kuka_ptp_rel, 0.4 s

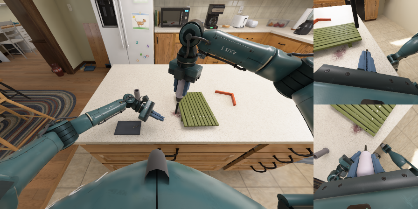R joints 93 28 -79 93 -87 103 107, 472 -101 271, 1 0 -100, -66 -75 0, 33. L joints 53 23 -69 66 -56 65 -104, 471 -28 77, -26 -87 -41, -90 38 -23, 2. Torso joints 378. Base. Head 0 45. Camera 111 0 548, 71 0 -71, 0 -100 0

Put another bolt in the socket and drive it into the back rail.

R: PTP_REL {A1 1.80, A2 -1.31, A3 -2.04, A4 0.28, A5 1.40, A6 -1.44, A7 5.30}
R: GRIP(0.3)
L: PTP_REL {A1 -10.65, A2 -2.60, A3 6.00, A4 3.76, A5 8.19, A6 -14.78, A7 6.49}
L: GRIP(0.0)
SET_torso({t1 2.6})
